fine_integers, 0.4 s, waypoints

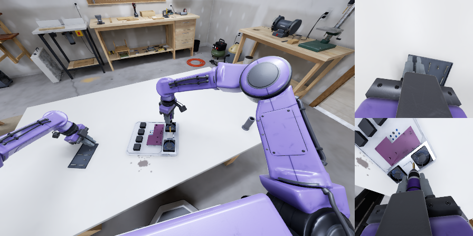R 553 -70 154, 0 0 -100, 77 -64 0, 32. L 568 389 42, -7 -26 -96, -97 25 0, 9. Base. Camera 126 -17 654, 64 -15 -75, -22 -97 0
55308,-7016,15373,28408,13387,36,3217,56847,38942,4188,17857,-23077,2375,929,0,0,0

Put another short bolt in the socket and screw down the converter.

55290,-7101,14647,28346,13530,-27,13,56840,38948,4185,17858,-23076,2378,965,0,0,-9
